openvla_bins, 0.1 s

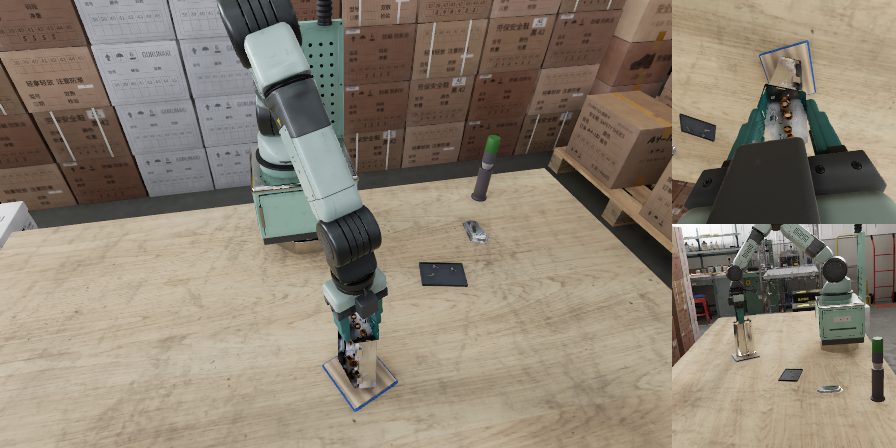R 42 178 740, 11 73 68, -87 40 -29, 54. Camera 800, -1 -76 -65

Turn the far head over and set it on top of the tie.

128 128 128 128 128 128 120
